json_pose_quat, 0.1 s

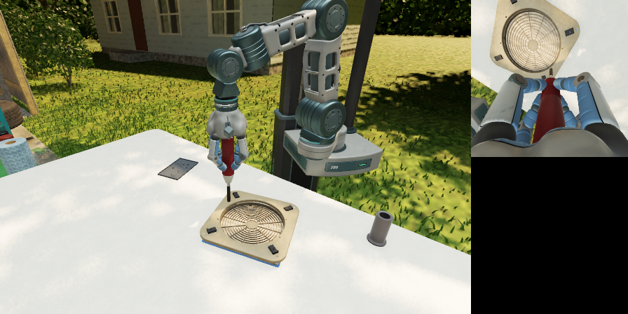R 261 -409 177, -3 3 -100, -78 -63 0, 26, tips 0 -20 156, 24 0 156, 0 25 156, -22 0 157. Base. Camera 879 -498 523, -87 15 -47, 17 98 0
{"arm": {"position": [0.261, -0.409, 0.177], "rotation": [0.006, -0.902, 0.430, 0.017], "gripper": 0.026, "thumb": [0.000, -0.020, 0.156], "index": [0.024, 0.000, 0.156], "middle": [0.000, 0.025, 0.156], "ring": [-0.022, 0.000, 0.157]}, "base": [0.000, 0.000, 0.000]}

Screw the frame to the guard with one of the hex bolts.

{"arm": {"position": [0.261, -0.408, 0.176], "gripper": 0.011, "thumb": [0.000, 0.001, 0.144], "index": [-0.016, -0.003, 0.126], "middle": [-0.002, -0.010, 0.134], "ring": [0.016, -0.003, 0.131]}}
